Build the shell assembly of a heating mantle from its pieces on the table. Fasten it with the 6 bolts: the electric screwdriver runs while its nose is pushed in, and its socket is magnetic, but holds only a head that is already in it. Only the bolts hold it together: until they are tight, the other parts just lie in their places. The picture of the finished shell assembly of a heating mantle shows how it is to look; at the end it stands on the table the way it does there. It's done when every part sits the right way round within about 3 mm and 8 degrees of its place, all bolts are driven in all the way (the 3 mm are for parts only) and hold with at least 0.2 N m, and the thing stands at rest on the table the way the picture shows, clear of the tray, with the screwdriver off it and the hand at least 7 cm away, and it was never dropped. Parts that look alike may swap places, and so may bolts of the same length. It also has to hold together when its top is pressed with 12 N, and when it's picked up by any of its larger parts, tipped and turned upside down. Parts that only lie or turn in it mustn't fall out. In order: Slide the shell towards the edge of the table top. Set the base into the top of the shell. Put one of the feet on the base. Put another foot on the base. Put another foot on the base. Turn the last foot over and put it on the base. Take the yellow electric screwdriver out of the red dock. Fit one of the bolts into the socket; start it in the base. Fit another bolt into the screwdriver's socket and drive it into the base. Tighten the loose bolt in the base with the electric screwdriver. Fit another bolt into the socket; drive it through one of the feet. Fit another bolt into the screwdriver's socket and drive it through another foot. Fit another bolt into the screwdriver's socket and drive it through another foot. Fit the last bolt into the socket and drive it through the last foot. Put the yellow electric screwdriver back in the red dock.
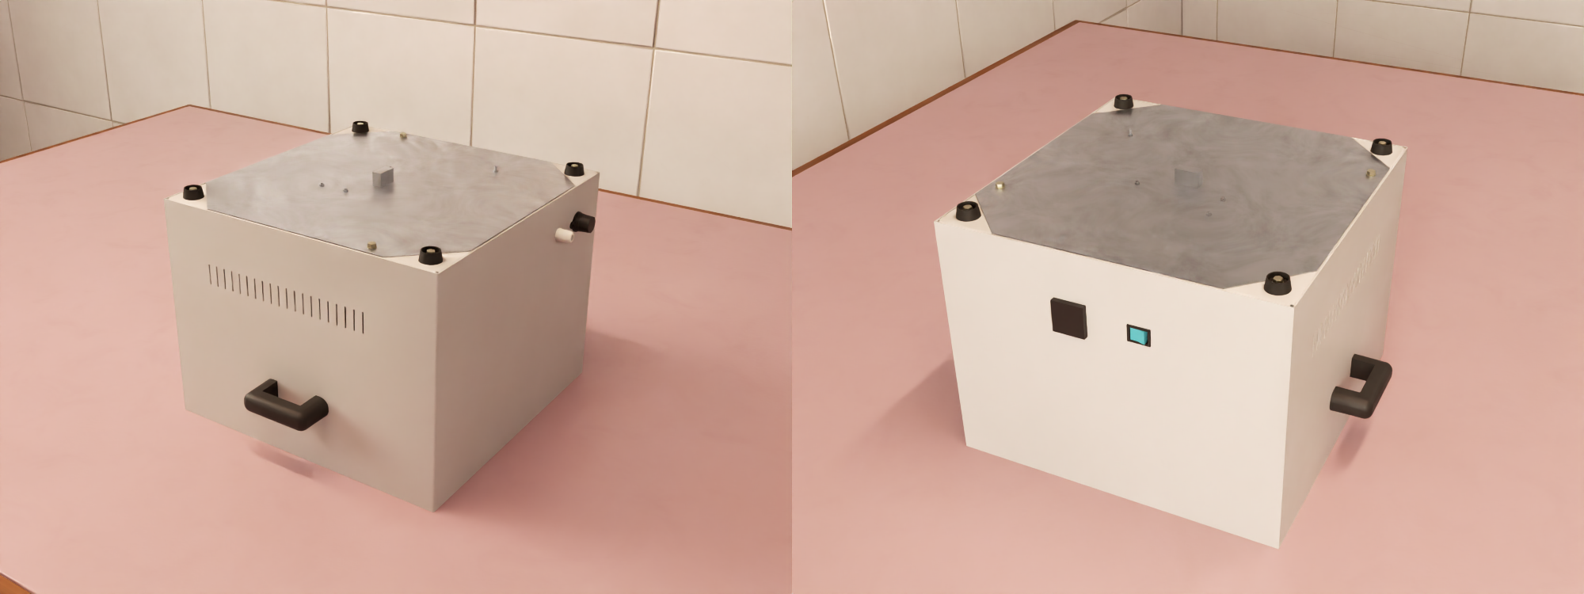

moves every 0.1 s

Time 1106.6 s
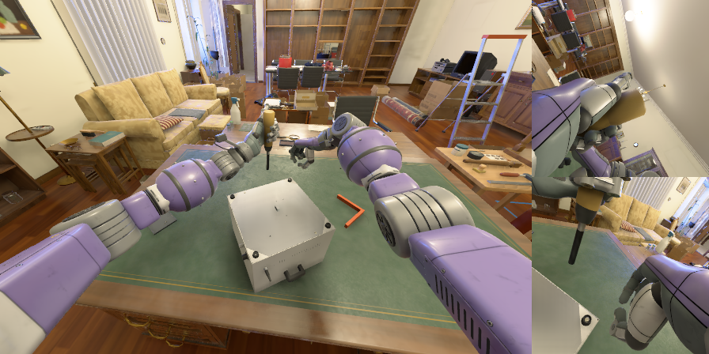C538 R528593386479598502444486581002t518535606i518559608m506544574r490541566e557556294 L514551379593463497497502400000t566405579i521468578m505473563r489473554e425568298 E507539

B496537500
B496538501
B495540501
B495540500
B495539500
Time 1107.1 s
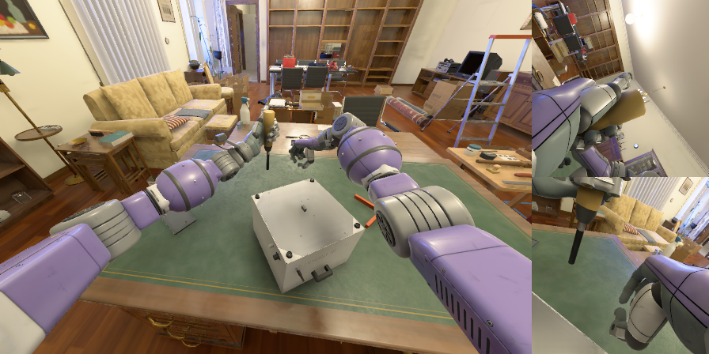C538 R528593386479598502444486582002t518535606i518559608m506544574r490541566e557556294 L514551379593463497497502400000t566405579i521468578m505473563r489473554e426568298 E507539

B495539500
B495538500
B495537500
B496535500
B496533500
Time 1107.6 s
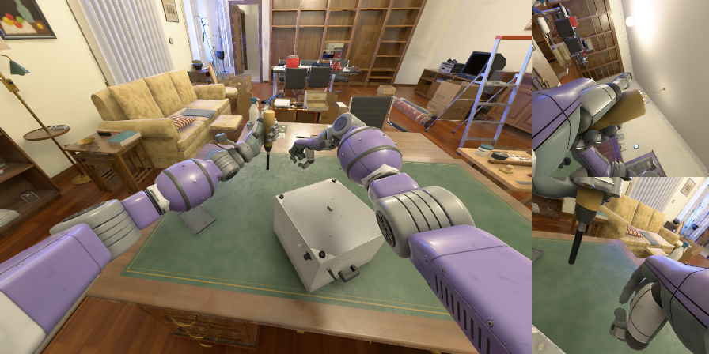C538 R528593386479598502444486582002t518535606i518559608m506544574r490541566e558556294 L514551379593463496497502400000t566405579i521468578m505473563r489473554e426568298 E507539

B496531500
B496528500
B497525500
B498522500
B498519500
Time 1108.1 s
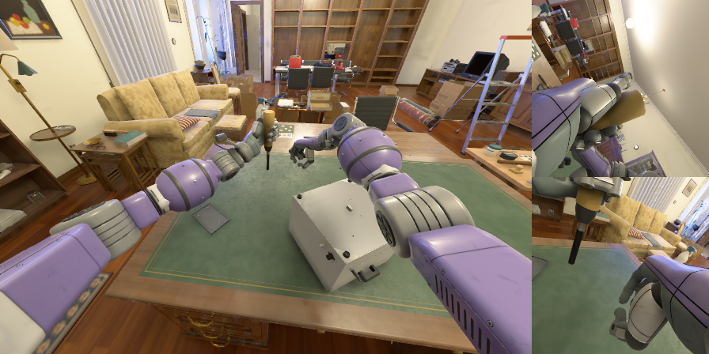C538 R528593386479598502444486582002t518535606i518559608m506544574r490541566e557556294 L514551379593463496497502400000t566405579i521468578m505473563r489473554e426568299 E507539

B498515500
B498511500
B499507500
hold
hold
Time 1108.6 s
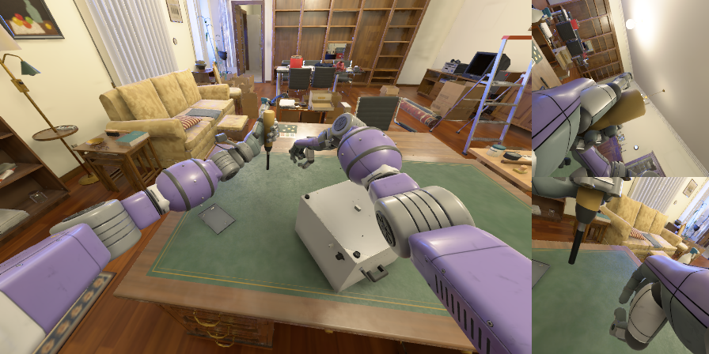C538 R528593386479598502444486582002t518535606i518559608m506544574r490541566e558556294 L514551379593463496497502400000t566405579i521468578m505473563r489473554e426568298 E507539

hold
hold
hold
hold
hold
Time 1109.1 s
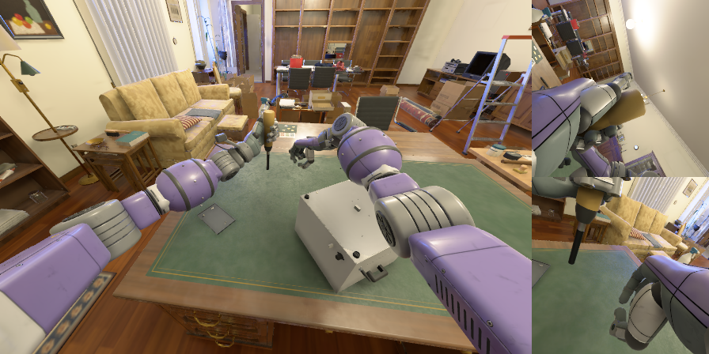C538 R528593386479598502444486582002t518535606i518559608m506544574r490541566e557556294 L514551379593463497497502400000t566405579i521468578m505473563r489473554e426568298 E507539

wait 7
E499500
E484501
E455504
E421508
E396510
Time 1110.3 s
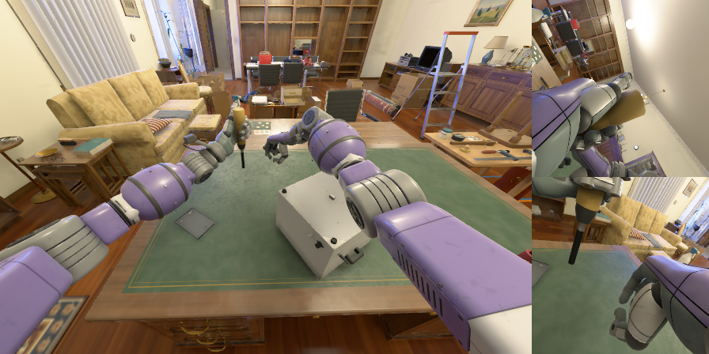C539 R497592389479598498429486569002t518535606i518559608m506544574r490541566e543556305 L484550380592463515517502401000t566405579i521468578m505473563r489473554e414568283 E496540

E389511
E403509
E433506
hold
hold
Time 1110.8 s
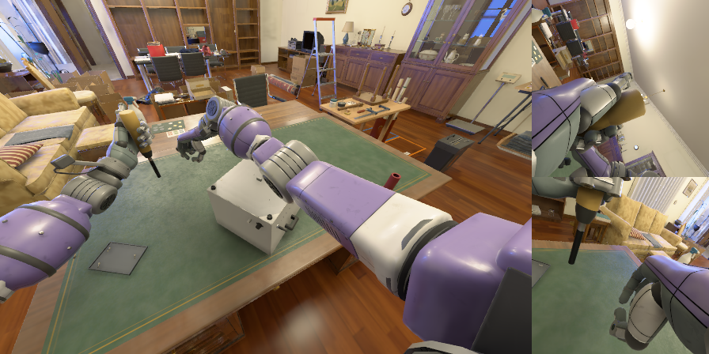C542 R434592376482598489407486535002t518535606i518559608m506544574r490541566e510555317 L426550362578463550555502416000t566405579i521468578m505473563r489473554e400567245 E472542

hold
hold
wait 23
B500501500
B500504500
B501508500
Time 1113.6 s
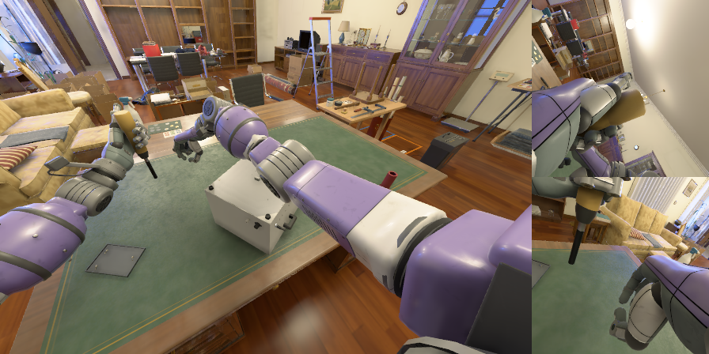C542 R432592375481598489407486534002t518535606i518559608m506544574r490541566e509555317 L425550361578463551555502417000t566405579i521468578m505473563r489473554e400567244 E472542

B502512500
B502517500
B502521500
B503524500
B503528500
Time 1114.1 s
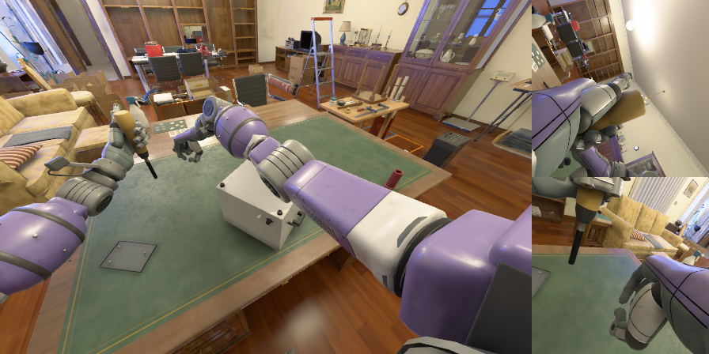C542 R432592375481598489407486534002t518535606i518559608m506544574r490541566e511555318 L425550361578463551555502417000t566405579i521468578m505473563r489473554e401567245 E472542

B503531500
B504533501
B504535501
B504537500
B504538500
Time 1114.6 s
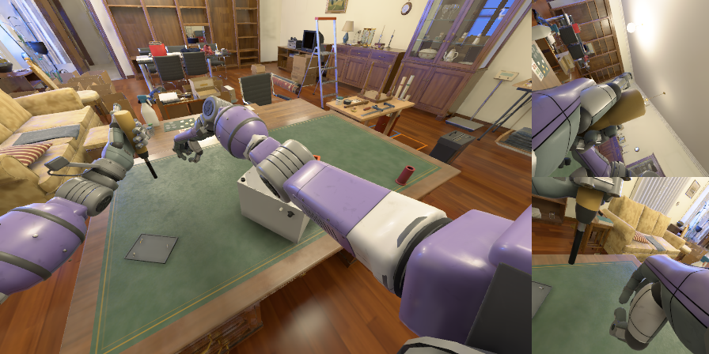C542 R433592375482598489407486534002t518535606i518559608m506544574r490541566e511555318 L425550361578463551555502417000t566405579i521468578m505473563r489473554e402567245 E472542

B504538500
B505539500
B505539500
B504538501
B504538501
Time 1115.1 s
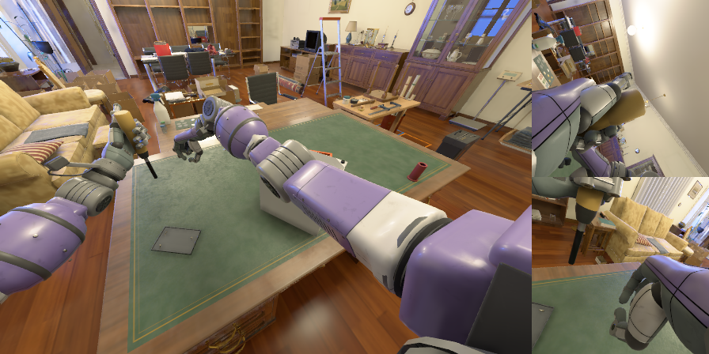C542 R433592375482598489407486534002t518535606i518559608m506544574r490541566e511555318 L425550361578463551555502417000t566405579i521468578m505473563r489473554e402567245 E472542

B504536500
B504534500
B503531500
B503527500
B503524500
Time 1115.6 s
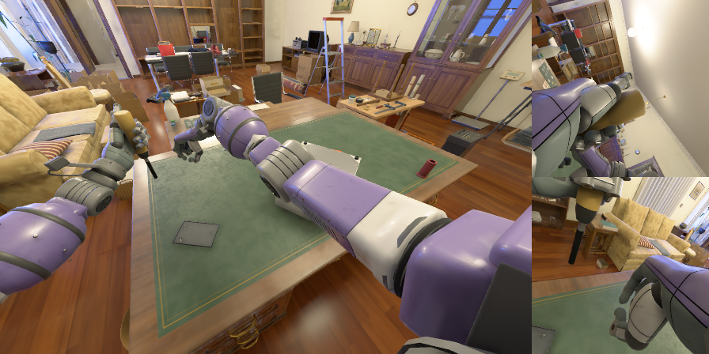C542 R433592375482598489407486534002t518535606i518559608m506544574r490541566e511555318 L425550361578463551555502417000t566405579i521468578m505473563r489473554e401567245 E472542

B503521500
B502517500
B501513500
B501508500
B500504500
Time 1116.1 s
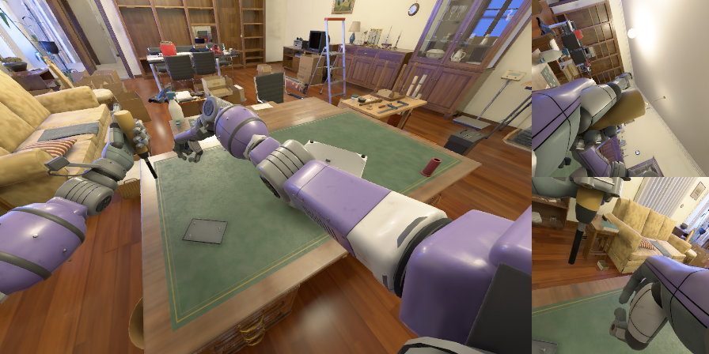C542 R433592375482598489407486534002t518535606i518559608m506544574r490541566e510555317 L425550361578463551555502417000t566405579i521468578m505473563r489473554e400567245 E472542

hold
hold
hold
hold
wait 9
L500500500
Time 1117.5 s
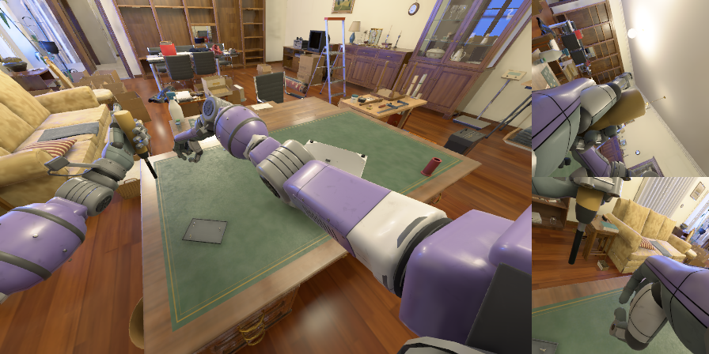C542 R433592375482598489407486534002t518535606i518559608m506544574r490541566e509555317 L425550361578463551555502417000t566405579i521468578m505473563r489473554e400567244 E472542

R500507500e499508500 L500507501499500500500e499505500
R500519499499500499500e499524501 L500518500e496516500
R500529499e500541503 L500527500499500500500e493527500
R500528500e501547505 L500526500e491532500
R501522501e501545505 L501521500e491531501
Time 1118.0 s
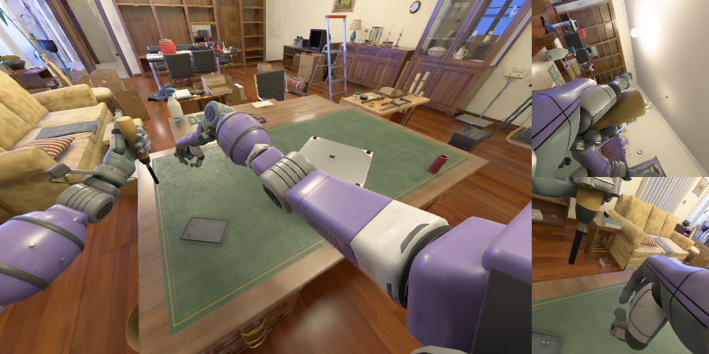C542 R435594371483598488407487534002t518535606i518559608m506544574r490541566e511560314 L426552358578463551555501417000t566405579i521468578m505473563r489473554e400569241 E472542

R501520500e500540504 L501519500e491529501
R499512501e499530504 L500512500e492521501
R499504501501500501500 L500505499501500501500
R499498500 L500498499
hold
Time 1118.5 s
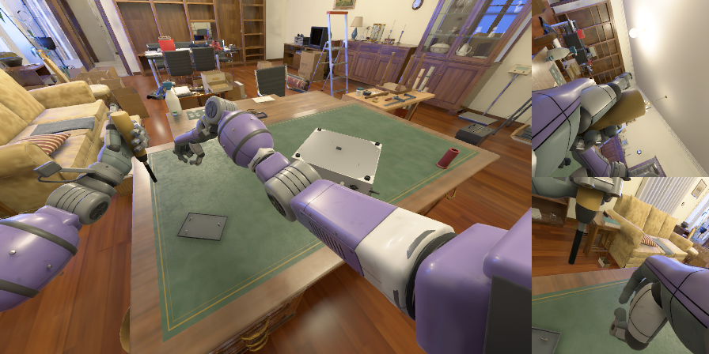C542 R436589368481598490407486534002t518535606i518559608m506544574r490541566e513563312 L428547355578463551555502417000t566405579i521468578m505473563r489473554e399568238 E472542

hold
L500501500
R500500500
hold
hold
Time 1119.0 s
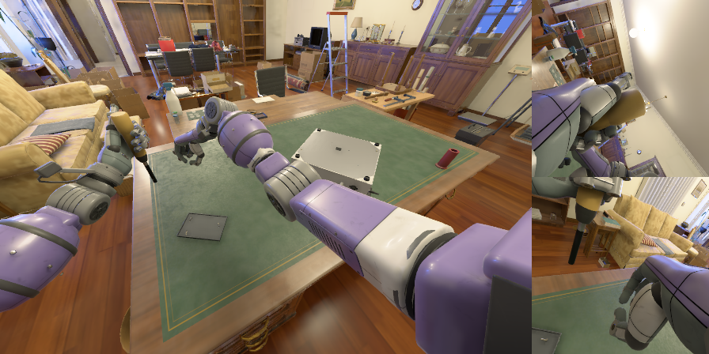C542 R436590368482598489407486534002t518535606i518559608m506544574r490541566e513563312 L428548355578463551555502417000t566405579i521468578m505473563r489473554e399568238 E472542

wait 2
E513504
E538513
E569523
E589530
E590531
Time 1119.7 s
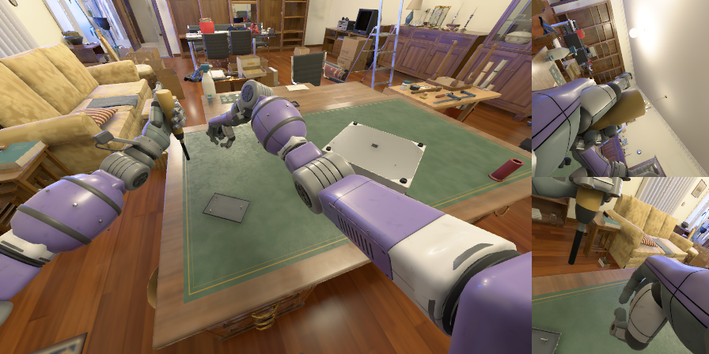C546 R468588380480598494417486554002t518535606i518559608m506544574r490541566e530562308 L457546368587463533536502407000t566405579i521468578m505473563r489473554e403567260 E485546

E569524
hold
hold
hold
hold
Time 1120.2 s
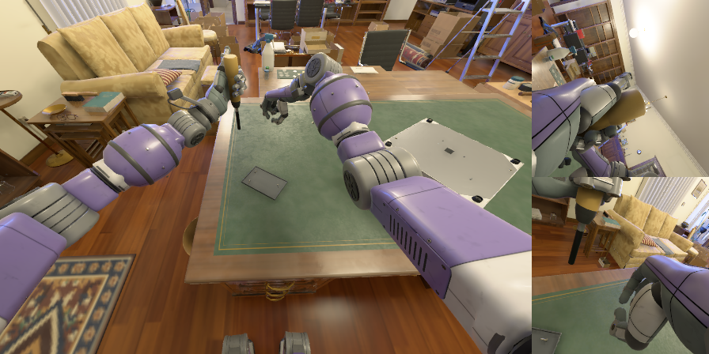C551 R504587384479598499432486572002t518535606i518559608m506544574r490541566e548560299 L491545375592463511512502401000t566405579i521468578m505473563r489473554e412565283 E498551

hold
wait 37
B500503500
B501511500
B502519500
B502525500
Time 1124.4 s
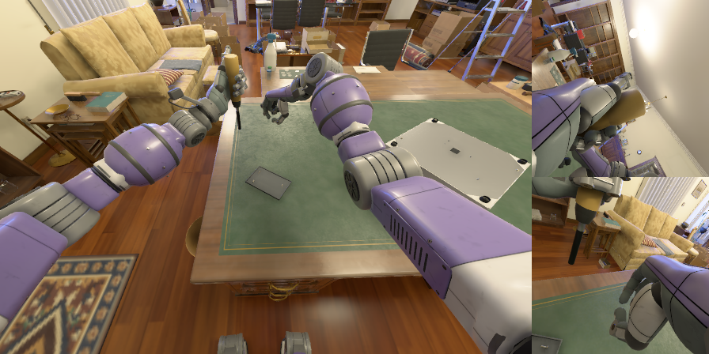C551 R504587384479598499432486572002t518535606i518559608m506544574r490541566e549560299 L491545375592463511513502401000t566405579i521468578m505473563r489473554e414565283 E498551

B502525500
B502521500
B501512500
hold
hold
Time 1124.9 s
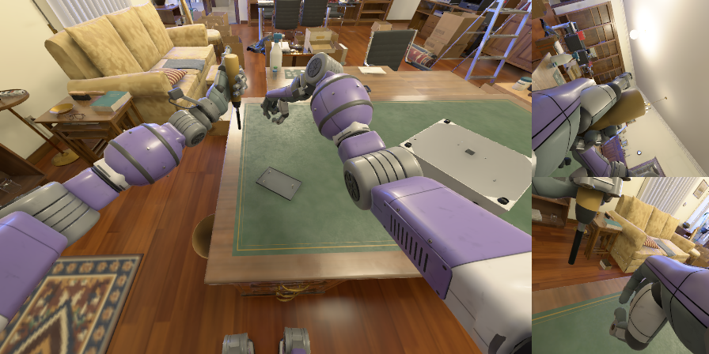C551 R504587384479598499432486572002t518535606i518559608m506544574r490541566e548560299 L491545375592463511512502401000t566405579i521468578m505473563r489473554e413565283 E498551

hold
hold
hold
hold
hold
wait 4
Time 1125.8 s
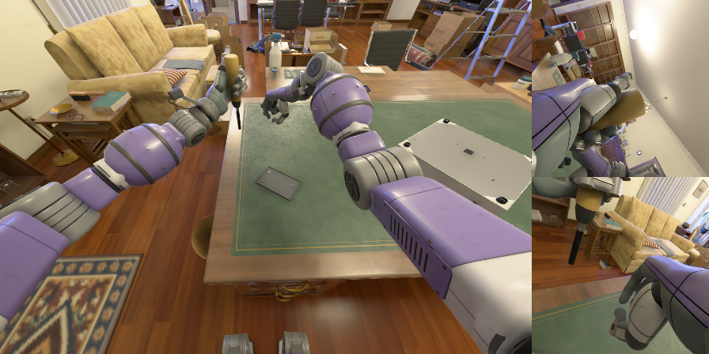C551 R504587384479598499432486572002t518535606i518559608m506544574r490541566e548560299 L491545375592463511512502401000t566405579i521468578m505473563r489473554e412565283 E498551

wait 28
Rt500499500i500501500
R501498497500498500500t500498500i500502500 L501501502497500500500
R503496493501494499500 L501504504493499499500
R506499490502489498500 L504506504490499499500
R507506487503485498500 L505508505488498499500
R508511487503482498500 L505507506487498498500
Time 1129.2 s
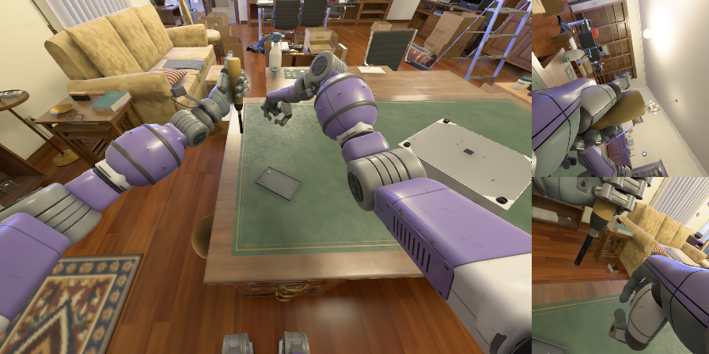C551 R506587380481598499422486561004t518533606i518561608m506544574r490541566e550561299 L492547377591463517514489402000t566405579i521468578m505473563r489473554e413566283 E498551

R508513486502481497500 L504510508485498498500
R507514486502481497500 L504508508485498498500
R506515487502482498500 L505508507486498499500
R507516487502482498500 L506508506486498499500
R507515486503482497500 L504508507486498498500
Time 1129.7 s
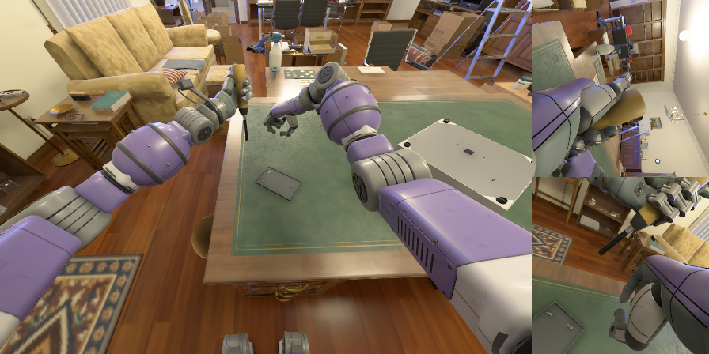C551 R510595373486599498406487531004t518533606i518561608m506544575r490541566e552561299 L494552382589466529516464408000t566405579i521468578m505473563r489473554e416569283 E498551

R508517485503481497500 L505508508485498498500
R507518485502482497500 L505508508485498498500
R507518485501482497500 L504508508485498498500
R508519484501482497500 L505509508485498499500
R508520483501481497500 L505507507486498499500
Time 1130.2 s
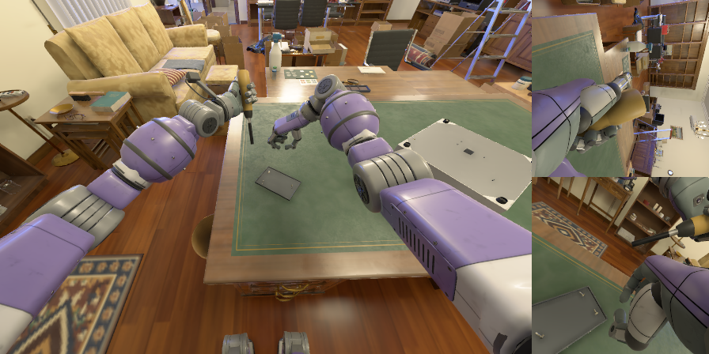C551 R514604365492600499400492498004t518533606i518561608m506544575r490541566e552561299 L496557386586471541517440422000t566405579i521468578m505473563r489473554e421569285 E498551

R509522483501481497500 L505508508485498498500
R508522483501482498500 L504508508485498498500e507493508
R508524483501482497500 L505507507486498499500
R509526483501482497500 L506507507486498499500
R508527484501482497500 L504507508486498498500
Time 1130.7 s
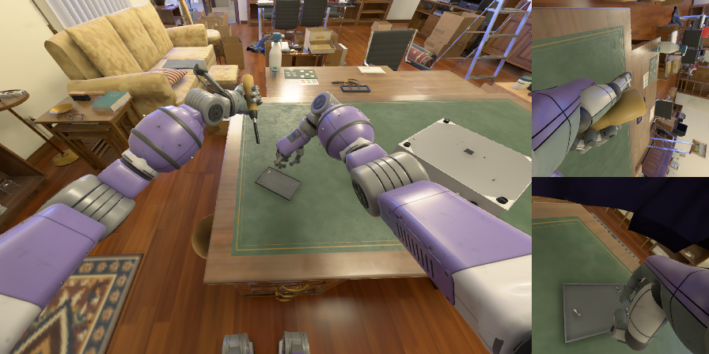C551 R519616356497600499406497465004t518533606i518561608m506544575r490541566e552563298 L499562390584480550517421440000t566405579i521468578m505473563r489473554e425567289 E498551

R506528487500486498500 L503508508486498498500
R503526493500492498500 L502506506488498499500
R502518498500497499500 L503504504492499500500
R500508499 L502500501
hold
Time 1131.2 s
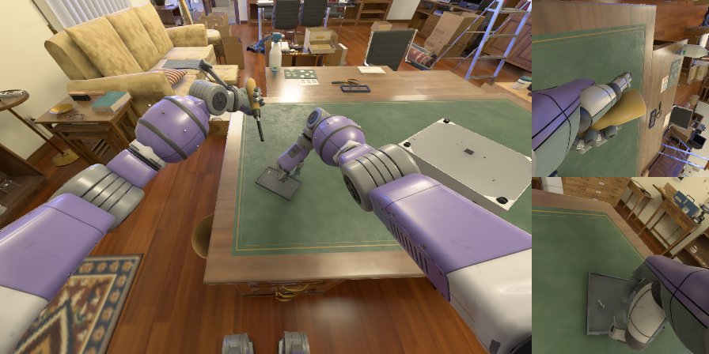C551 R521627353499600499412499452004t518533606i518561608m506544575r490541566e547560299 L500565393582486555516412455000t566405579i521468578m505473563r489473554e429564292 E498551

L499500500499500500500
hold
L500499500
hold
hold
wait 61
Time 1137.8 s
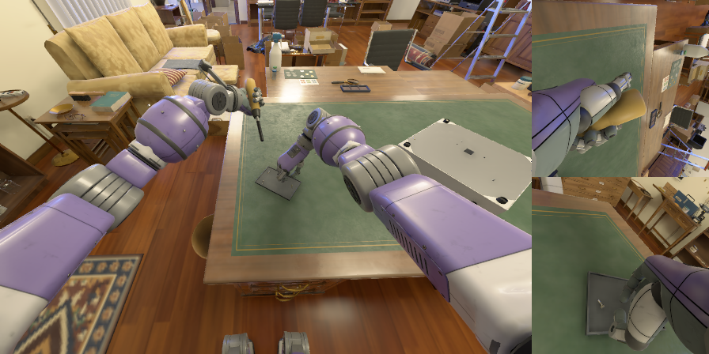C551 R521627353500600499412499452004t518533606i518561608m506544575r490541566e547560299 L500565393582486555515412455000t566405579i521468578m505473563r489473554e429564292 E498551

R502502497
R504505492
R505508489
R504509489
R503509491
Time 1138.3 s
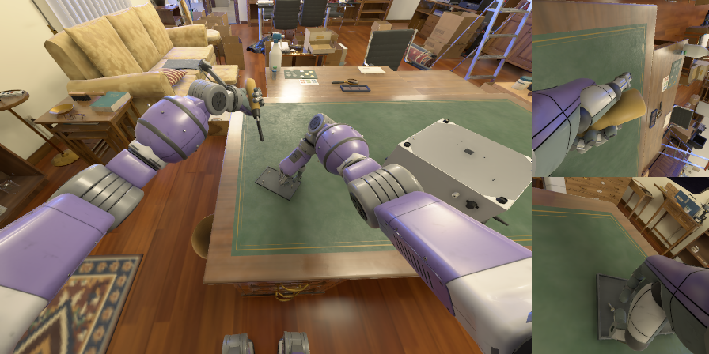C551 R522630349500600499412499452004t518533606i518561608m506544575r490541566e552569295 L500565393582486555515412455000t566405579i521468578m505473563r489473554e429564292 E498551

R502508494
R501506497
hold
R500501500500499500500
R500500500
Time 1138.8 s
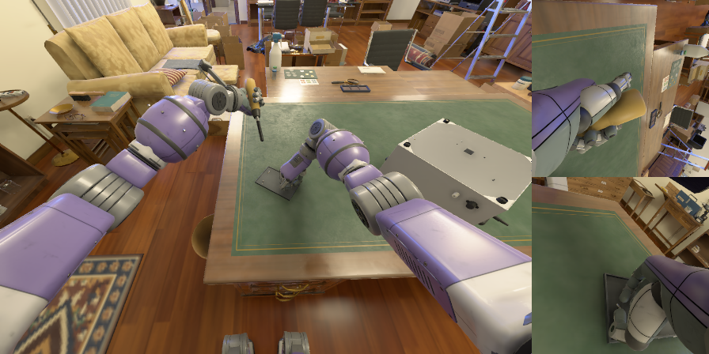C551 R523633347500600499412499452004t518533606i518561608m506544575r490541566e553571293 L500565393582486555515412455000t566405579i521468578m505473563r489473554e429564292 E498551

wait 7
R500501500
hold
R500501500
hold
R500501500
hold
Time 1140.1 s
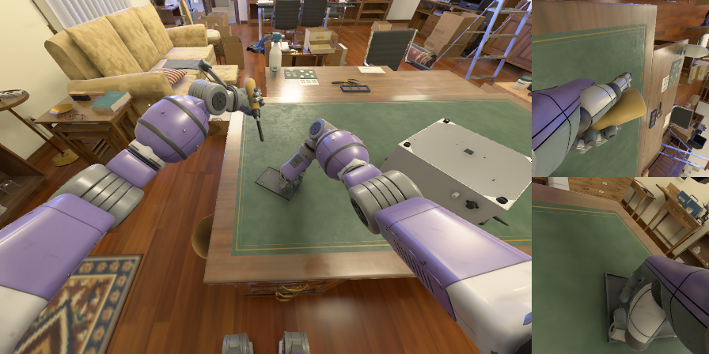C551 R523633347500600499413499451004t518533606i518561608m506544575r490541566e553570294 L500565393582486555515412455000t566405579i521468578m505473563r489473554e429564292 E498551

R500501499
hold
Ri499500500
hold
Ri499501501
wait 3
Rt500503501i500497501
Rt500504501i501496501
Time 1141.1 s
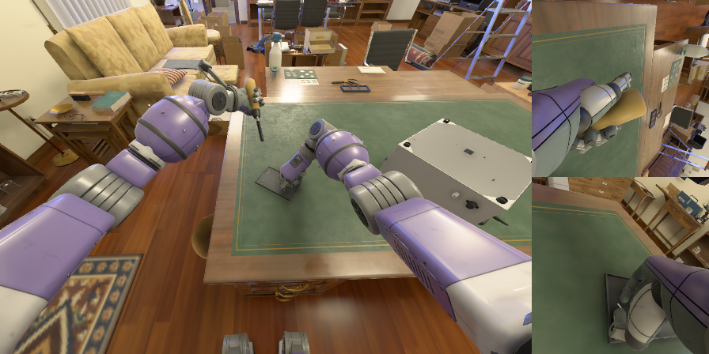C551 R523633347499600499413499451003t518534606i518560608m506544574r490541566e553571293 L500565393582486555515412455000t566405579i521468578m505473563r489473554e429564292 E498551

Rt500504500i501495500
Rt500503500i501495500
Ri500495500
Ri500496500
Rt500502500i500497500
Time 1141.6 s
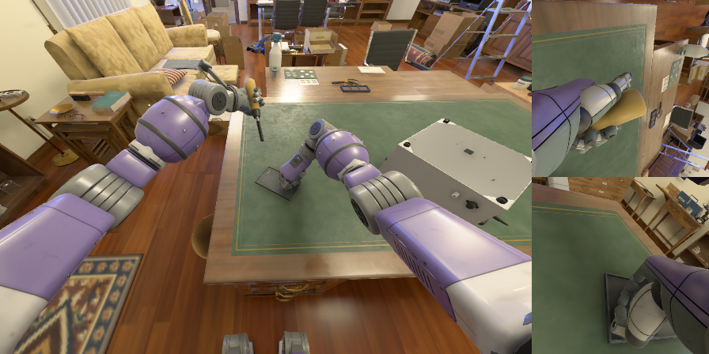C551 R523633347500600499413499451000t518538607i519553607m506544574r490541566e553571293 L500565393582486555515412455000t566405579i521468578m505473563r489473554e429564292 E498551

Rt499504500i500498500
Rt500504500
Rt500501499i500499499
Rt501502498i501496498m500500497r500500497
Rt501503497i501496497
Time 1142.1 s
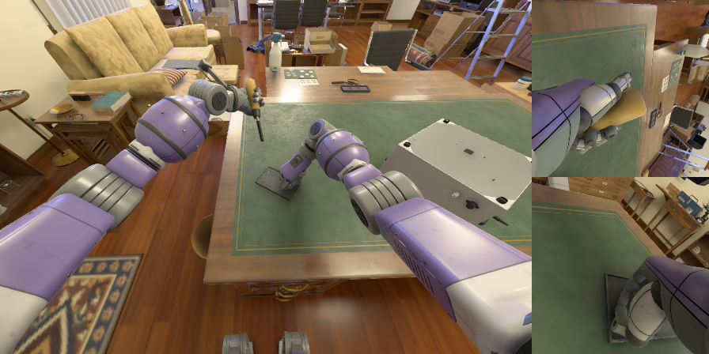C551 R523633347500600499413499451000t518540606i519552608m506544573r490541565e553571293 L500565393582486555515412455000t566405579i521468578m505473563r489473554e429564292 E498551

Ri501495498m500500497r500500497
Rm500500497r500500497
Rm500500497r500500497
Rm500500497
Rm500500497r500500497
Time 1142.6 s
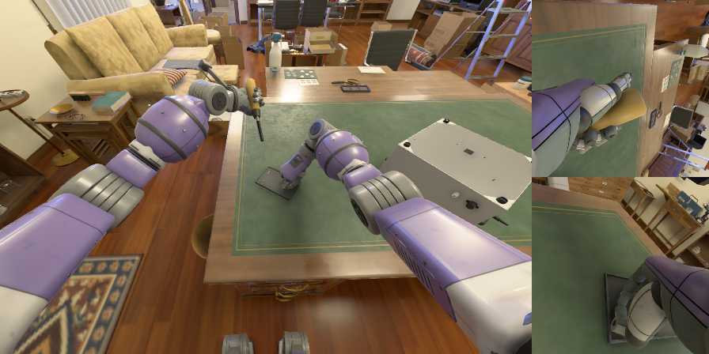C551 R523633347500600499413499451000t518539606i519552608m507544568r490541560e553571293 L500565393582486555515412455000t566405579i521468578m505473563r489473554e429564292 E498551

Rm500500497
Rm500500497r500501497
R500500500501501500500m500500497
R499495498501504500500m500500497r500501498
R496492494500508500500m500501498r500501499
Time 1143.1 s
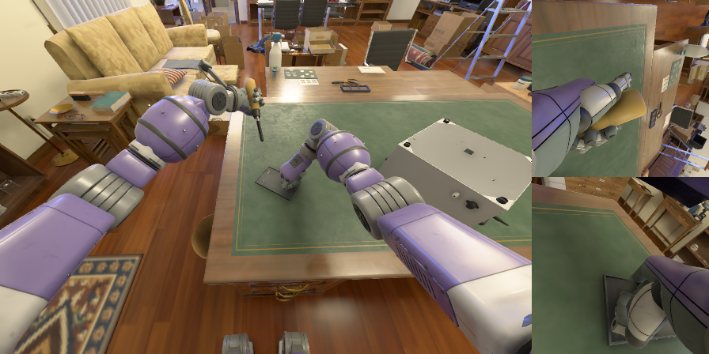C551 R522632347500600500411500455000t518539606i519552608m507544564r490542557e554573292 L500565393582486555515412455000t566405579i521468578m505473563r489473554e429564292 E498551

R491494488500514500500m500501498e516524479
R488499485500517500500i501496497r499501499
R490503487500514500500
R494504492500510501500
R497505496
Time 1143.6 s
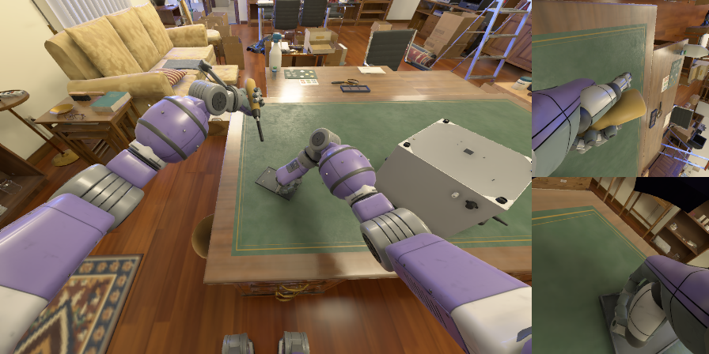C551 R518632341500600500403500476000t518539606i520552608m507545562r489543556e560584281 L500565393582486555515412455000t566405579i521468578m505473563r489473554e429564292 E498551

R500505498
R500503500
hold
hold
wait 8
R500501500t500504499
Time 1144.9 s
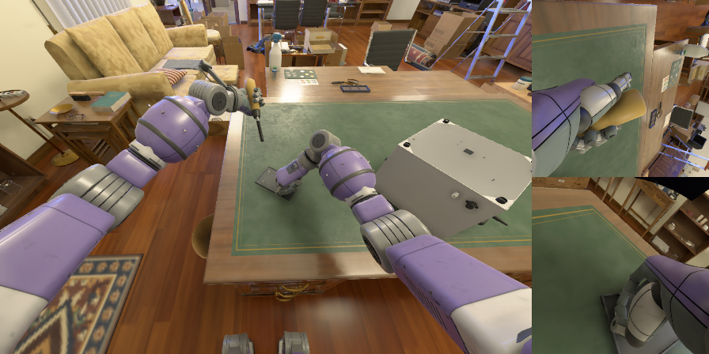C551 R518633341499600500403499476000t518539606i520552607m507545562r489543556e560584281 L500565393582486555515412455000t566405579i521468578m505473563r489473554e429564292 E498551

hold
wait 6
R500501499
Rt500503498
Rt500501500i500498499
Rt500499500i500501500
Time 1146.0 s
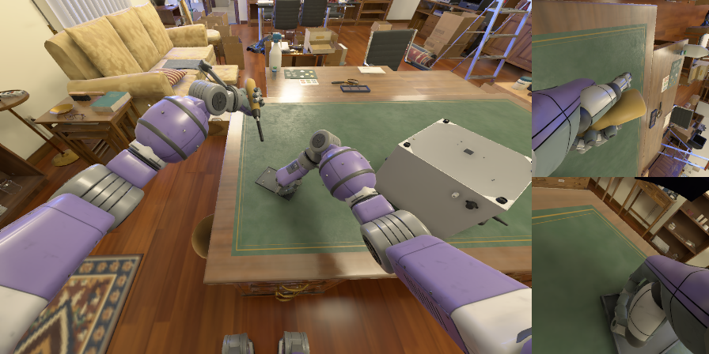C551 R518633341499600500403499476000t518539606i520552608m507545562r489543556e560584281 L500565393582486555515412455000t566405579i521468578m505473563r489473554e429564292 E498551

hold
Rt500498500i500502500
Rt500497500i500504500
Rt500496500i500506501
R500500500t500498500i500506501
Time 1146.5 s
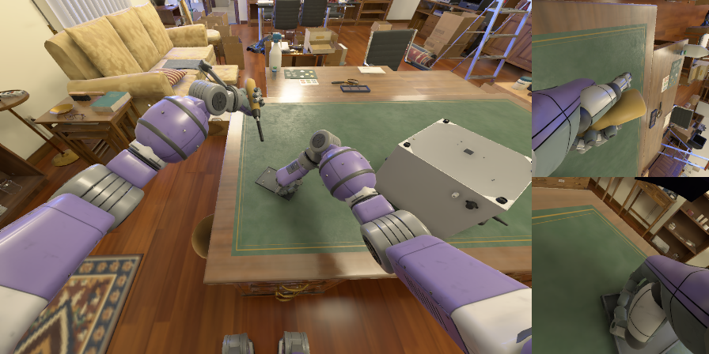C551 R518633341499600500403499476000t518536606i520553606m507545562r489543556e560584281 L500565393582486555515412455000t566405579i521468578m505473563r489473554e429564292 E498551

Ri499506502
hold
Ri499503501
Ri500502501
hold
R500499500
